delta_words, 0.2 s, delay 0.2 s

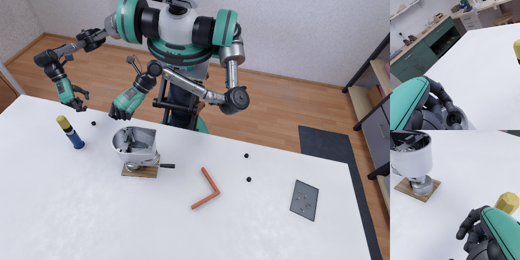R -430 689 643, 48 85 22, 7 21 -98, 18, tips 17 24 107, 17 70 108, 6 44 74, -10 40 66, -22 40 59. L -235 607 506, -23 97 -7, 65 21 73, 6, tips 17 -32 106, 18 -61 108, 6 -45 63, -10 -43 56, -22 -42 51. Base. Camera 851, 4 80 60, 100 -5 0

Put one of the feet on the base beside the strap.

R left 27 down 55 away 14 tipnear 8 ccw 4 tipleft 15t500500500i500500500m500500499r500500500l500500500 L right 2 down 28 near 16 tipaway 3 tipright 11 close 6t500497498i501508496m500500501r500500500l501500500
